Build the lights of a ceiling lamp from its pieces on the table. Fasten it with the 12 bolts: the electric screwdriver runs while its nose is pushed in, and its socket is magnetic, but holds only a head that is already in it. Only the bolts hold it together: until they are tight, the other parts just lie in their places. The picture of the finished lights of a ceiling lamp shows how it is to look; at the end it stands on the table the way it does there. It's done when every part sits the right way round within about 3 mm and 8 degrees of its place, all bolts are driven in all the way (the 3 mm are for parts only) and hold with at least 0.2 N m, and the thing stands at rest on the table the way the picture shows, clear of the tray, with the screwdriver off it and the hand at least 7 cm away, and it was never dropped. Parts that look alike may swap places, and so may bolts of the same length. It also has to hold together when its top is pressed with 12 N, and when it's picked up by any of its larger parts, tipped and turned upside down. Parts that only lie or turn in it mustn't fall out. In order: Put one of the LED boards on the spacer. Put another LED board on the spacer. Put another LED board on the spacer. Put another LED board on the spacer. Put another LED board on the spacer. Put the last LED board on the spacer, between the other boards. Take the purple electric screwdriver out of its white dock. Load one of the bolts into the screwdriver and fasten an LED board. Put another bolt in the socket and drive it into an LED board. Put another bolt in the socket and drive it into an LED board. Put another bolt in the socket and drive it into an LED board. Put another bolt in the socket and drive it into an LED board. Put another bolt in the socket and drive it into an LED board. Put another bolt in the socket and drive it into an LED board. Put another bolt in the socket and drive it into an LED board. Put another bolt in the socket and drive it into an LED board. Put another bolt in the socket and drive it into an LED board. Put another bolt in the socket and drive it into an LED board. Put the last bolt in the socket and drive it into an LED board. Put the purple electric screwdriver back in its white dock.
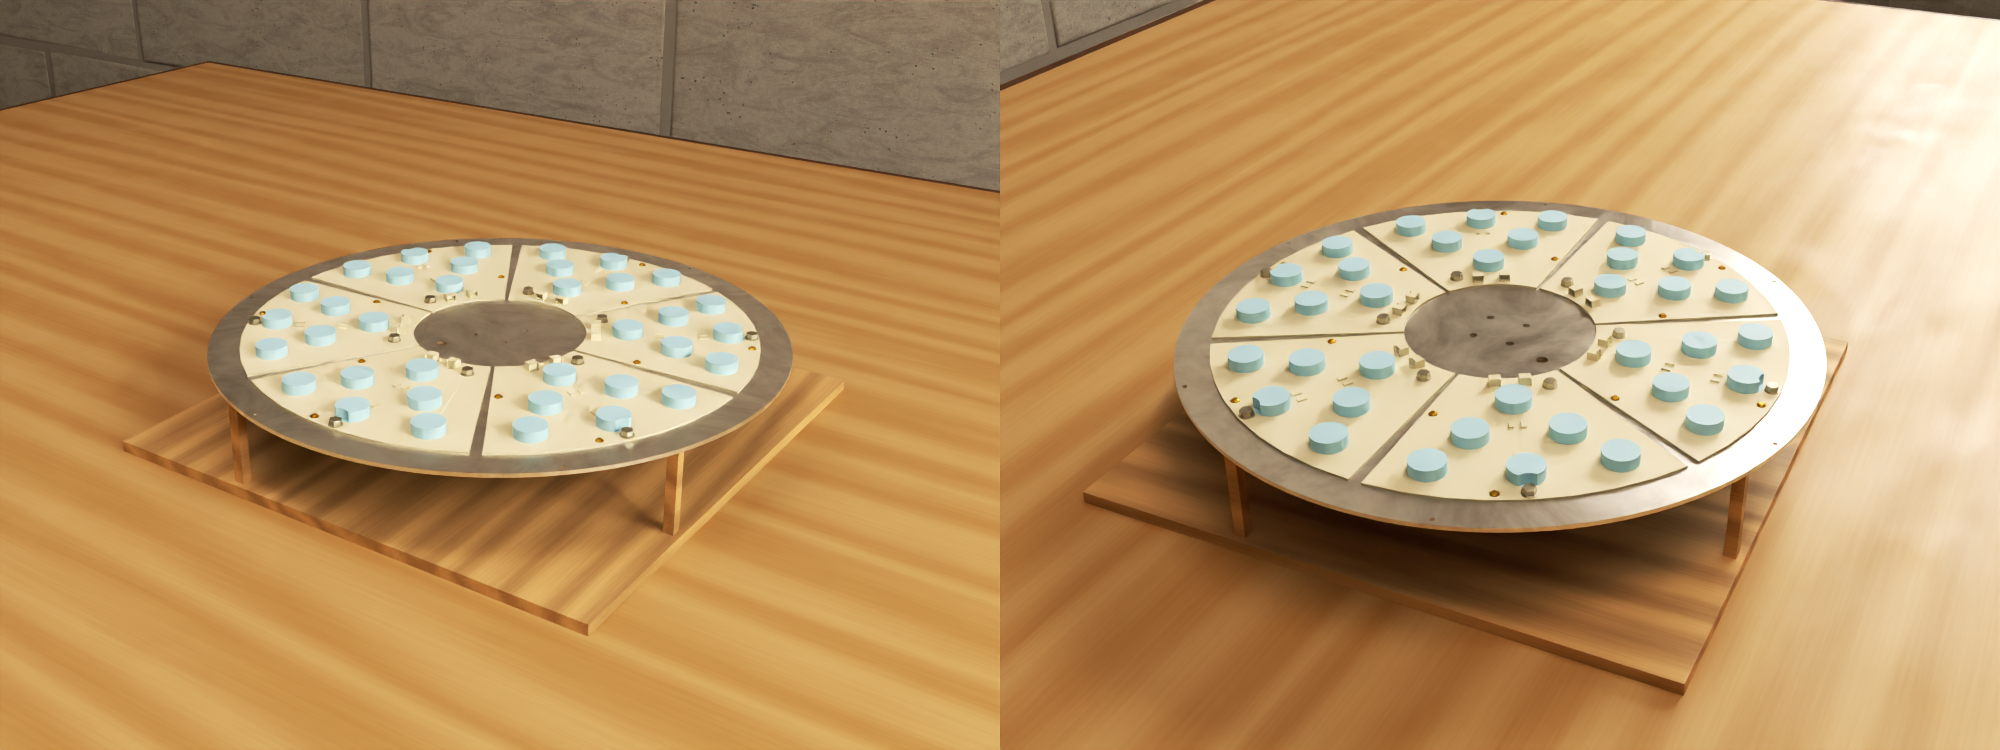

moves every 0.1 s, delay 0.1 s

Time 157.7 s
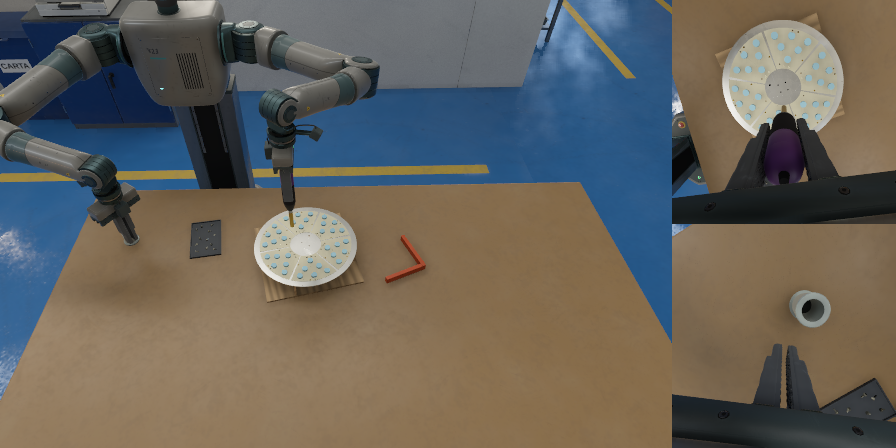C548 R352756476499600500558501581007e274673505 L472708473501600499503499400035e520659541

R560511530500519499500e552513486
R560512531500517500500
R558513530500516500500
R554514526500513499500
R544516522500510499500
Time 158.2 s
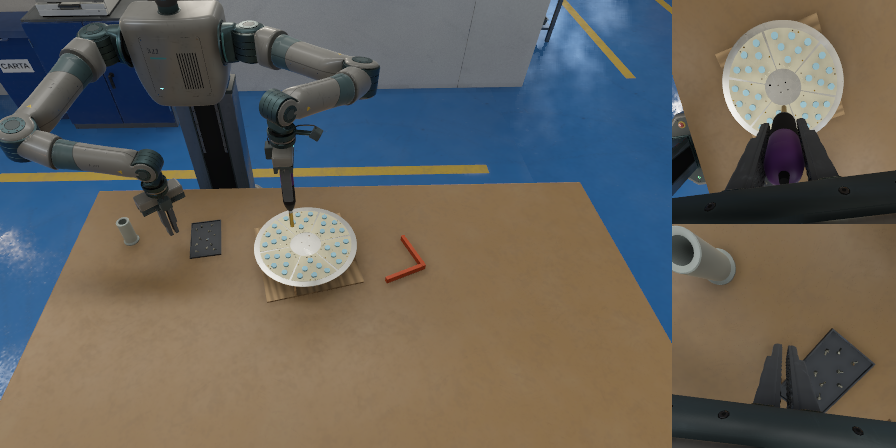C548 R379761488499600500578501562007e297679499 L472708473501600499503499400035e520659541

R531516516500507499500
R517514510
R506511505
hold
R499502501
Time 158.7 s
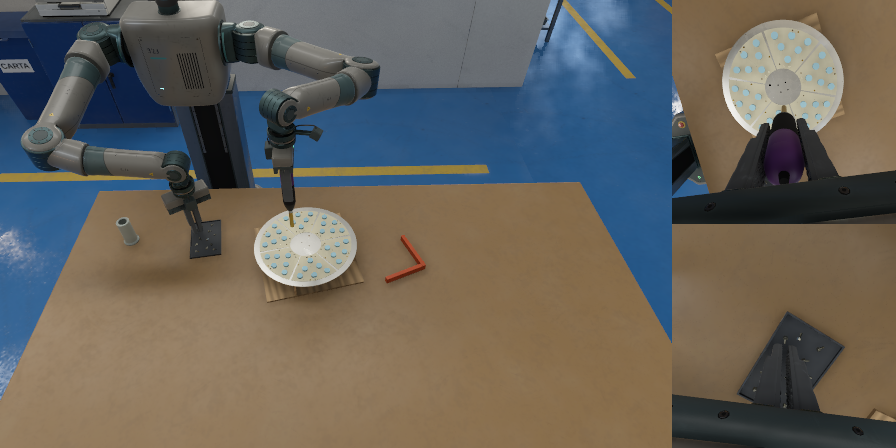C548 R393768494499600500584501554007e309685498 L472708473501600499503499400035e520659540

hold
hold
hold
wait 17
R499501501
R498503502
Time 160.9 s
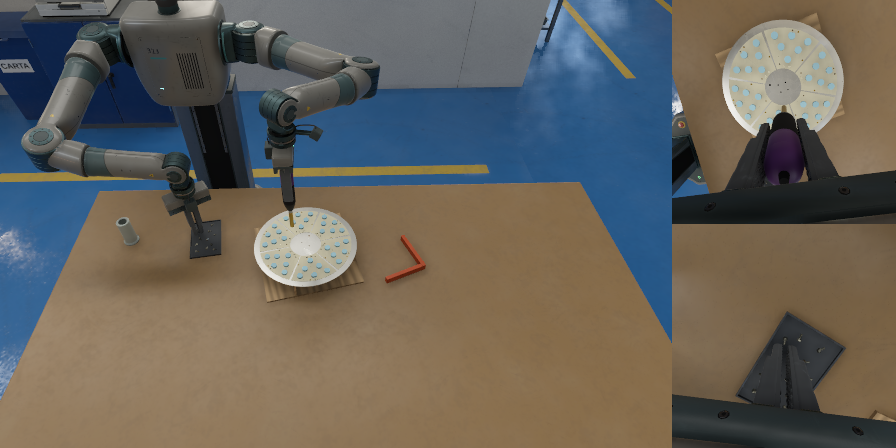C548 R393769494500600500584500554007e309686498 L472708473501600499503499400035e520659541

R498504502
R499504502
hold
R499502502
hold
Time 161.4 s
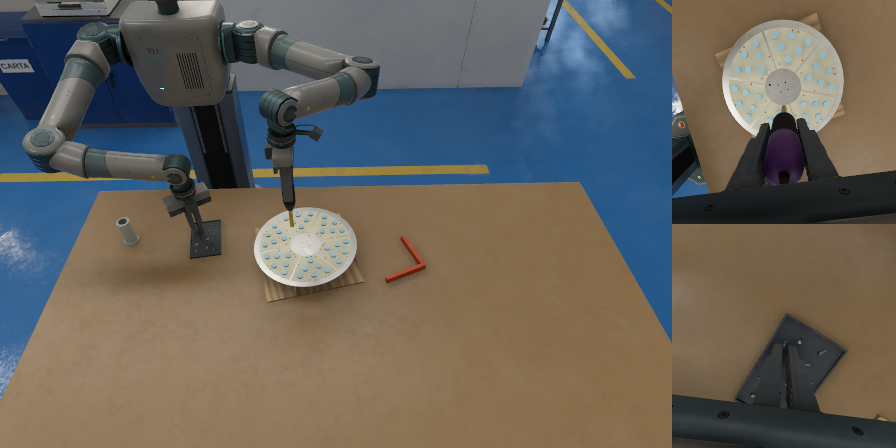C548 R393771495500600500584500554007e309687499 L472708473501600499503499400035e520659541

R499501501
hold
hold
hold
hold
hold
hold
R499501501
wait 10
R499500500
R499499500
R499500501
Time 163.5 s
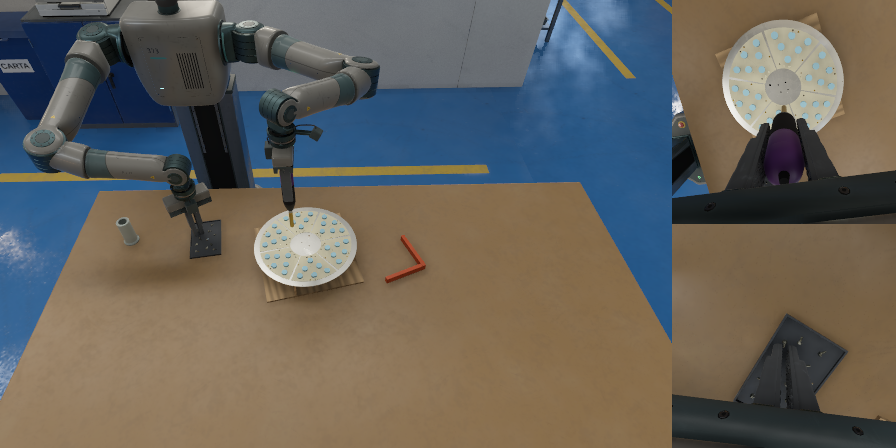C548 R393771495500600500584500554007e309688499 L472708473501600499503499400035e520659540

hold
R499501502
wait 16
R498500502
hold
hold
R498501501
hold
hold
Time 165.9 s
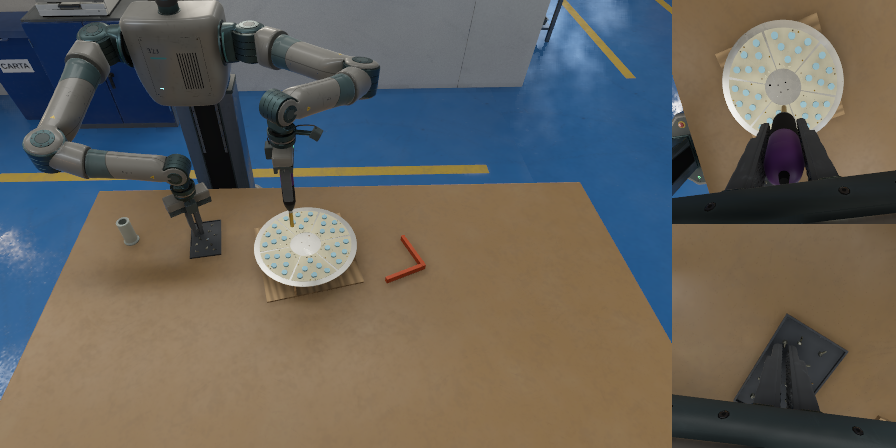C548 R393771495500600500584500554007e309688499 L472708473501600499503499400035e520659541

hold
hold
hold
hold
hold
hold
hold
hold
hold
hold
hold
hold
hold
hold
hold
R499500501
hold
hold
R499501501
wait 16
R498501501
R498500500
Re501497500
R498501500
R498501501
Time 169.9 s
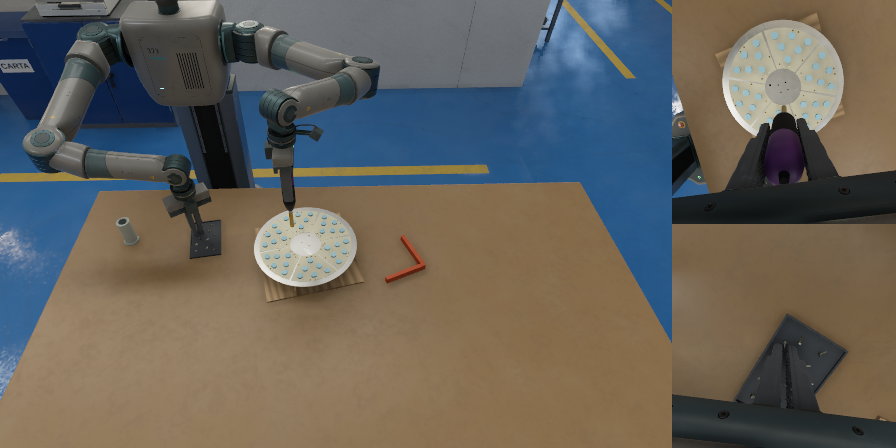C548 R393771495500600500584500554007e309687499 L472708473501600499503499400035e520659540

hold
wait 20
R499500501
R500495502500497500500
R503490502500491500500
R506488503500479500500
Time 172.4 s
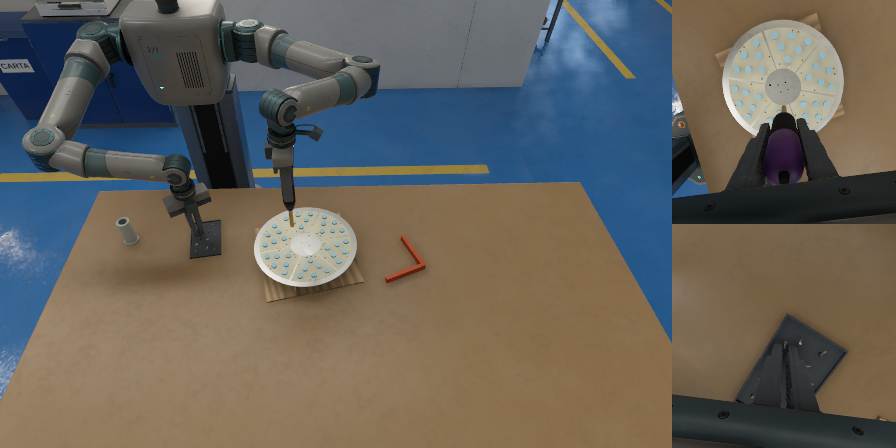C548 R392771495500600500584500554007e309686499 L472708473501600499503499400035e520659541

R508490504500469500500
R508493504500462500500
R508495503500460500500
R507497503500460500500e511492499
R506498503500460500500
